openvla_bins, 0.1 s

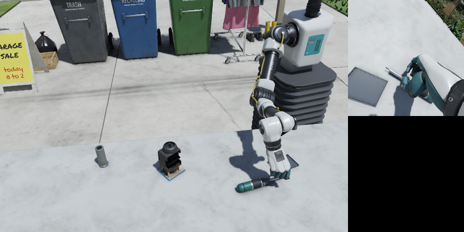R 433 236 1242, 7 63 77, 34 71 -61, 4, tips 18 33 106, 18 61 107, 6 44 74, -10 41 66, -21 39 59. Base. Camera 1750, -6 -81 -58

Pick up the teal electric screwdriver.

113 128 121 117 129 128 11 128 128 128 128 128 128 128 128 128 128 128 128 128 128 128 128 128 128
